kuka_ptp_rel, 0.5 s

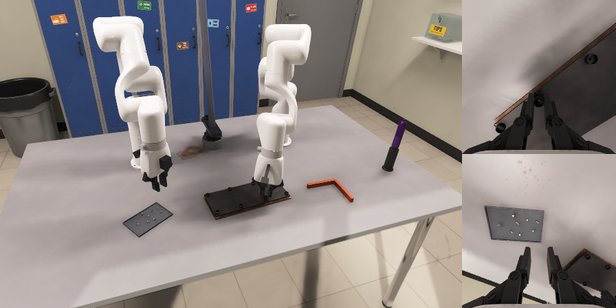R joints 5 -17 0 152 0 45 -31, 400 -303 131, 0 1 -100, -58 82 0, 26. L joints 49 15 -17 136 15 18 -15, 471 77 51, 17 -12 -98, -57 -82 0, 16. Camera 1318 -363 816, -80 28 -54, 32 95 2

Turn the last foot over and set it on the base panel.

L: PTP_REL {A1 -0.70, A2 1.21, A3 0.80, A4 -0.36, A5 1.05, A6 -0.76, A7 -0.88}
L: GRIP(30.8)
